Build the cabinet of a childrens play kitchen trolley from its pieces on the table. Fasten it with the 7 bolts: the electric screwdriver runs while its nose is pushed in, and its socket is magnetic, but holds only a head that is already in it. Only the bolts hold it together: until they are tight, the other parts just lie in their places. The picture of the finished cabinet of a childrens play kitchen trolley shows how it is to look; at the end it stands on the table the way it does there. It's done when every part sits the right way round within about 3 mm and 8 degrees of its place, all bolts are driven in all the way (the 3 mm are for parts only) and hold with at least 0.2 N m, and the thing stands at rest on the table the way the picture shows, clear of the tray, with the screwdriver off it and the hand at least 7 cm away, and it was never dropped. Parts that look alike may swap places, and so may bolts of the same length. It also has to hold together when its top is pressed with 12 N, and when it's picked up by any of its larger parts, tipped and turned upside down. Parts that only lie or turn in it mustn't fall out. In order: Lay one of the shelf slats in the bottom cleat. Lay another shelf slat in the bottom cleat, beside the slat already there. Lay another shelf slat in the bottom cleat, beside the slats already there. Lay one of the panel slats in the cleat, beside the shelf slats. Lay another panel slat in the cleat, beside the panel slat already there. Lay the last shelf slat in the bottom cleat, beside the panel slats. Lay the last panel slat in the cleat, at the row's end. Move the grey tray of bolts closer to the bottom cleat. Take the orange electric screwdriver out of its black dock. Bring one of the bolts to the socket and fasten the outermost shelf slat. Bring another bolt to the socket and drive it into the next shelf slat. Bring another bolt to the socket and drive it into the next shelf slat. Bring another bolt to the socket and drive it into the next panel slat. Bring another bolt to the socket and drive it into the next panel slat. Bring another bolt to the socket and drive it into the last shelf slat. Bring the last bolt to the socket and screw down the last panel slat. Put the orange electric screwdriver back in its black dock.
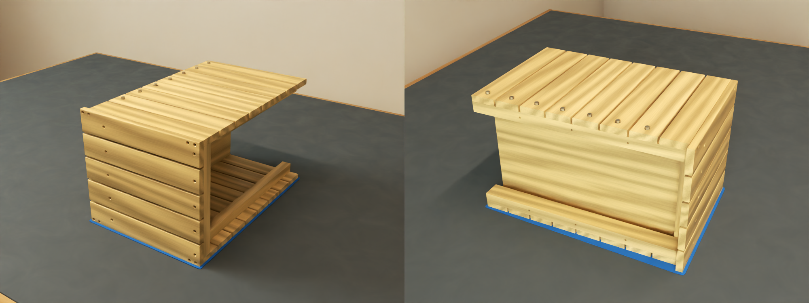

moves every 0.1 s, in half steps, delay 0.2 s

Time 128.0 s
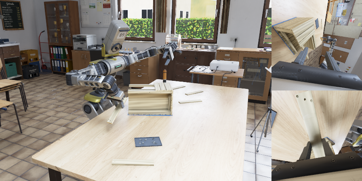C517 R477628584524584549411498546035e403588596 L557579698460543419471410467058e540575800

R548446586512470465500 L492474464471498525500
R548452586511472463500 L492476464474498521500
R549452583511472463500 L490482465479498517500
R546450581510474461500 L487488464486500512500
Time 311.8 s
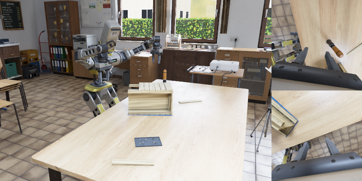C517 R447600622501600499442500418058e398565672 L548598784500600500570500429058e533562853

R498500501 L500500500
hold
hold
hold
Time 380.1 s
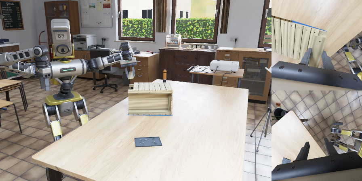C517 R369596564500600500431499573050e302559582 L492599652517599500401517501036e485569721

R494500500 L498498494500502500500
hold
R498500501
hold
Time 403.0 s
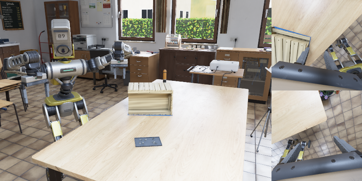C517 R376599529500600500443500418110e325563575 L474597635500600500400500498050e483561703

R552500511500490500500 L514500540500490500500 B532502562
R545502510498492501500 L510500535501492502500 B535502568
R535500512498492501500 L503500529501494502500 B537502573
R528500510500494500500 L501500523500494500500 B539503577
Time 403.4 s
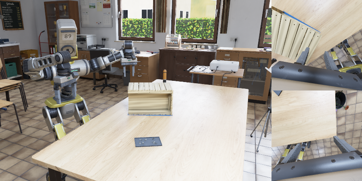C517 R418599527500600501463501407110e360563565 L490597652500600500403500475050e486563721

R521500509500496500500 L501500517 B540503578
R512500508 L500500511 B539503576
R501500502 L500500500 B537502572
R491500495 L501500493 B534502567
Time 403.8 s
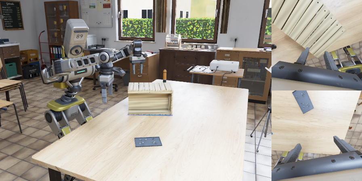C517 R470599535499600501489501401110e405563559 L505597675500600500413500450050e485565740

R486500486500504500500 L503500486500502500500 B530502560
R480498482500506500500 L505500481500506500500 B526502552
R473498476499508498500 L506498474500508500500e511484478 B521501541
R467500468499508498500 L508498466502508499500 B515500530
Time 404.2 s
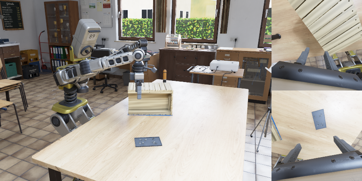C517 R507600548499600500509500400110e439563558 L515597692500600500425500434050e481565752

R462500460502510499500e461492464 L509498459502508499500 B509500518
R459498458502510499500 L511500459500510500500
R461498462500510500500 L512500461500510500500
R468500470500508500500 L508500466500508500500
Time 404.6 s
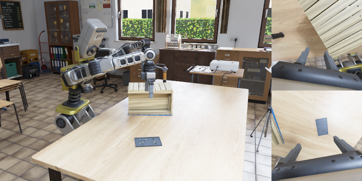C517 R518600550500600500512500401110e448562553 L520597694500600500428500431050e482562752

R482500483 L505500481
R495500493
L502500499
L499500498500502500500
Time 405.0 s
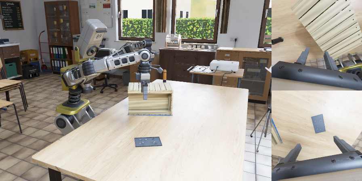C517 R511599544500600500507500400110e442562547 L522597687500600500424500435050e486560747

hold
hold
hold
hold
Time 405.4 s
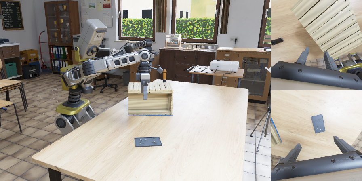C517 R512599543500600500507500400110e442562547 L522597687500600500423500436050e486560746

hold
R500504500
R504512500
R508524499
R514544498
R518564497
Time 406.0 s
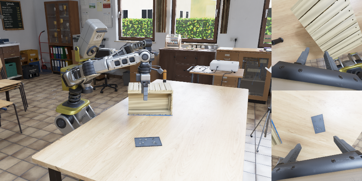C517 R512601543500600500507500400110e442562547 L522597687500600500423500436050e486560746

R524578495
R526582496
R527586498
R529586497
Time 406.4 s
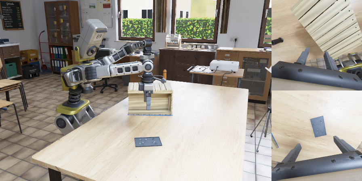C517 R516615542500600500507500400110e445568547 L522597687500600500423500436050e486560746

R528584495
R526580494
R522570495
R518556497
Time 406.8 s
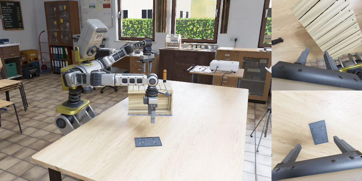C517 R522634542500600501507501400110e450577549 L522597687500600500423500436050e486560746

R512538497
R508522499
hold
hold
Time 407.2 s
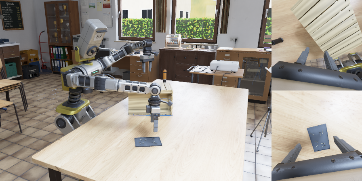C517 R526645541500600501507501400110e455584553 L522597687500600500423500436050e486560746

hold
hold
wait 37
R497506499
R495512498
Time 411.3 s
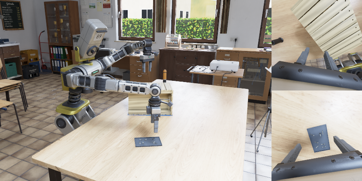C517 R526645541500600500507500400110e455585554 L522597687500600500423500436050e486560746

R488524496500498500500
R481536497
R474550495
R472556496
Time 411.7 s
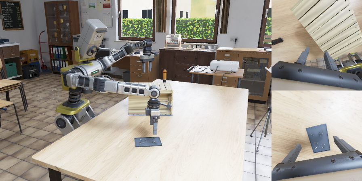C517 R524649541500600500508500400110e454586552 L522597687500600500423500436050e486560746

R474554495500498500500
R481548497
R488538498
R494530500
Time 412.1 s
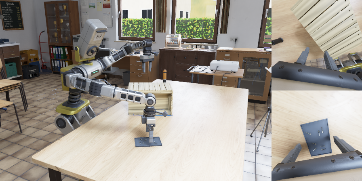C517 R519660540500600500509500400110e449590547 L522597687500600500423500436050e486560746

R497518499
R500512500
hold
hold
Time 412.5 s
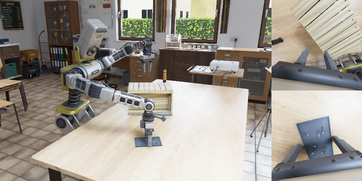C517 R518666539500600500509500400110e448593546 L522597687500600500423500436050e486560746

hold
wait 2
R500500500500500500460
R499500498500500500460
R499500498500500500460
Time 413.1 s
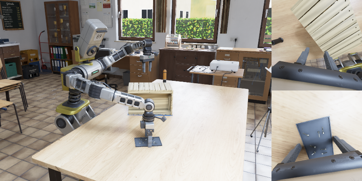C517 R518666540500600500509500400110e448593546 L522597687500600500423500436050e486560746

R499500503500500500490
R499500503500500500490
R499500503500500500490
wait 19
R499498503
R499494503
R499488503
R499476503
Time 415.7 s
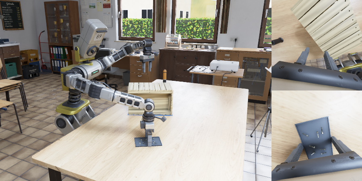C517 R518666539500600500508500400096e448593546 L522597687500600500423500436050e486560746

R498464505500502500500
R493452514500504500500e489468489
R486450529500508500500
R480452545499512498500
